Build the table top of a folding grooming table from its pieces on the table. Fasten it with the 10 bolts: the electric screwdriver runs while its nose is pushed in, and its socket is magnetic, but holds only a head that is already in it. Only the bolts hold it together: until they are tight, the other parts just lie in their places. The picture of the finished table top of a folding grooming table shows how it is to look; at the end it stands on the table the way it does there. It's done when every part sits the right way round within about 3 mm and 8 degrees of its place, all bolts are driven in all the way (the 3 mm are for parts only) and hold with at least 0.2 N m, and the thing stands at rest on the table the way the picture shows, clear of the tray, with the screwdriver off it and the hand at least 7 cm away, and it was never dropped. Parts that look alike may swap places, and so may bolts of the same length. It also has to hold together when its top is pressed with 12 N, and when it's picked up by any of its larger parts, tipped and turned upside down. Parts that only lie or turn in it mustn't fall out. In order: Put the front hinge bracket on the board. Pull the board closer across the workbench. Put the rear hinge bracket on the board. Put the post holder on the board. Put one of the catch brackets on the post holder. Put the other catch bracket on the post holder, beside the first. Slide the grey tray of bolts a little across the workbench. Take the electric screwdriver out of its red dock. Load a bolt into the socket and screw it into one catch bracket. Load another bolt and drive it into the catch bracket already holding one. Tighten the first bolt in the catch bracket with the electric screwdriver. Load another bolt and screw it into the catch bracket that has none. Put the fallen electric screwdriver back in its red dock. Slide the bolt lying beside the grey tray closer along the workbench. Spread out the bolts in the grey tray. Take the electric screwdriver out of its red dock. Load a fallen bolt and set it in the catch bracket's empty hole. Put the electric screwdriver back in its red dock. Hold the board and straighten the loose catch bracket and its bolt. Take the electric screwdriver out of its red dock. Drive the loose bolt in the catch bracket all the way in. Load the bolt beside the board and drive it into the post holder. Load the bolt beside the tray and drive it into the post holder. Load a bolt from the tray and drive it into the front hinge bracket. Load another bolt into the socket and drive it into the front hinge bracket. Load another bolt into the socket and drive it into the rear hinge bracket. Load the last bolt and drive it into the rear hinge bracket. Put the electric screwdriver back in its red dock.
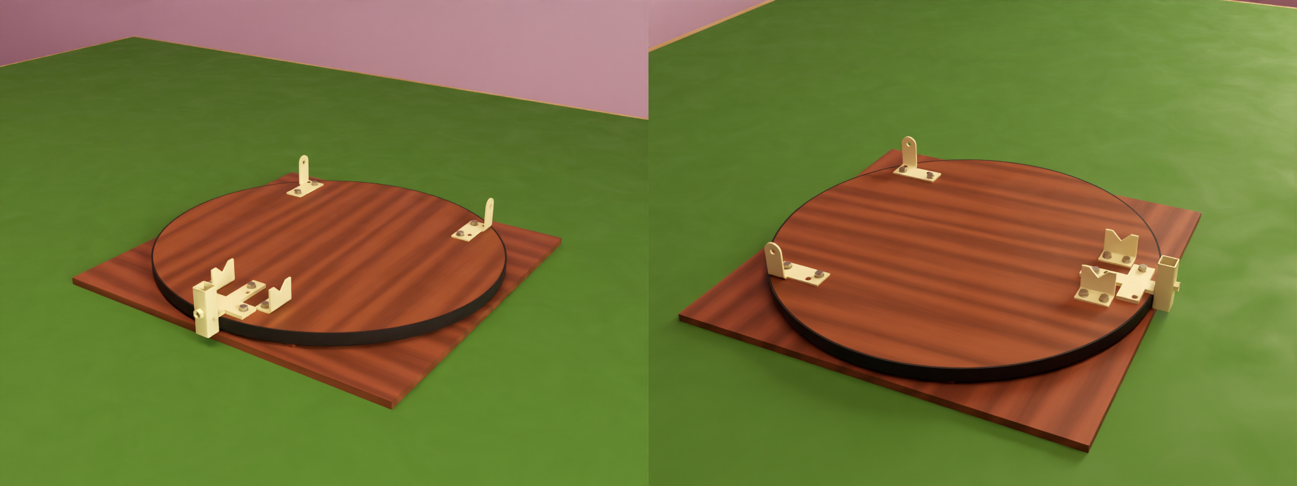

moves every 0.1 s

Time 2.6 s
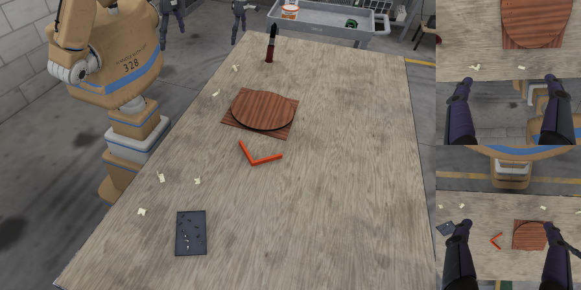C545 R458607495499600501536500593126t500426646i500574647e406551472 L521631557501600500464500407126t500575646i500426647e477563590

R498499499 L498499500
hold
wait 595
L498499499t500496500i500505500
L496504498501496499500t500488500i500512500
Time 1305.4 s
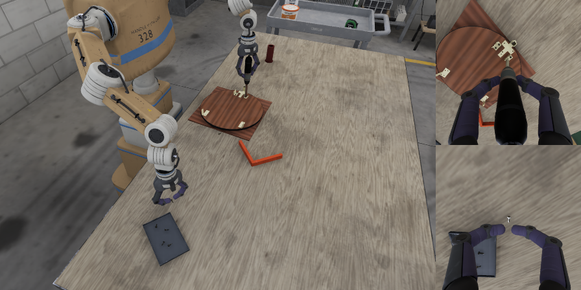C545 R460699386500600502584499554009t500487630i500512630e420602415 L531665533506600498591496540023t500520646i500480646e502573581

hold
hold
hold
hold
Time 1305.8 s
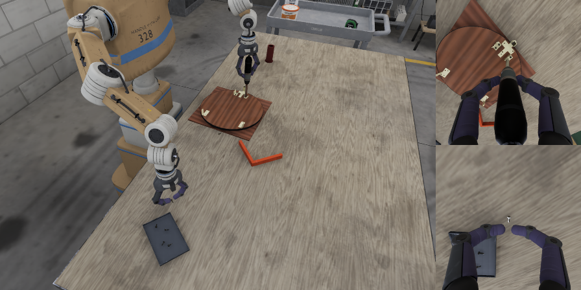C545 R460699386500600502584499554009t500487630i500512630e420602415 L531665533506600498591496540023t500520646i500480646e502573581

hold
hold
hold
hold
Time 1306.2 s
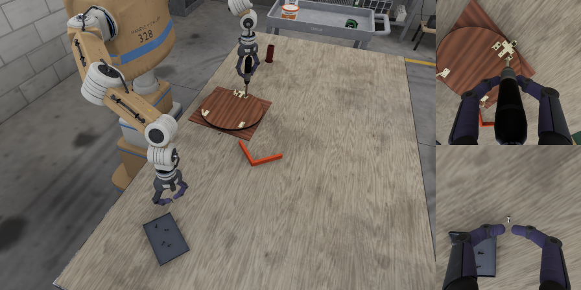C545 R460699386500600502584499554009t500487630i500512630e420602415 L531665533506600498591496540023t500520646i500480646e502573581

hold
hold
hold
hold
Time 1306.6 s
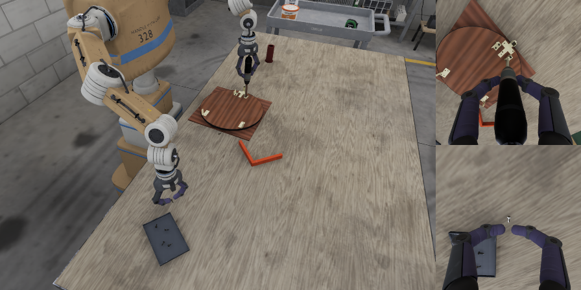C545 R460699386500600502584499554009t500487630i500512630e420602415 L531665533506600498591496540023t500520646i500480646e502573581

hold
hold
hold
hold
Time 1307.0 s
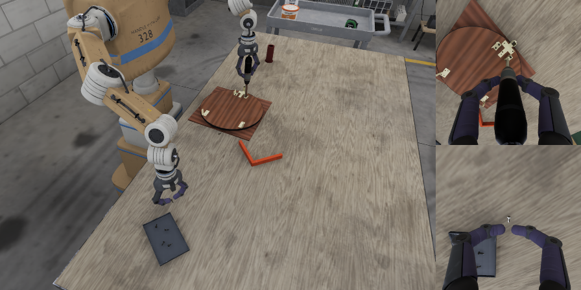C545 R460699386500600502584499554009t500487630i500512630e420602415 L531665533506600498591496540023t500520646i500480646e502573581

hold
hold
hold
hold
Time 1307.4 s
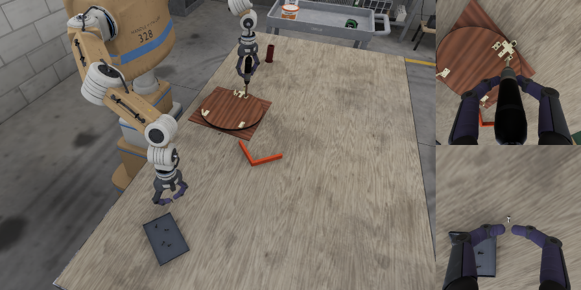C545 R460699386500600502584499554009t500487630i500512630e420602415 L531665533506600498591496540023t500520646i500480646e502573581

hold
hold
hold
hold
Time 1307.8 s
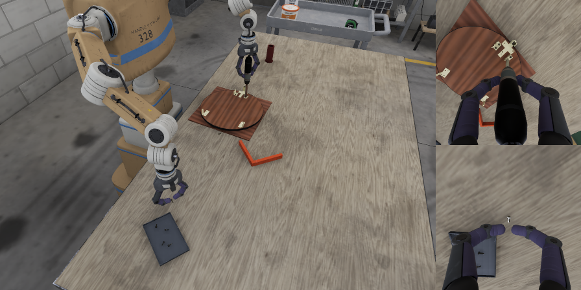C545 R460699386500600502584499554009t500487630i500512630e420602415 L531665533506600498591496540023t500520646i500480646e502573581

hold
hold
hold
hold
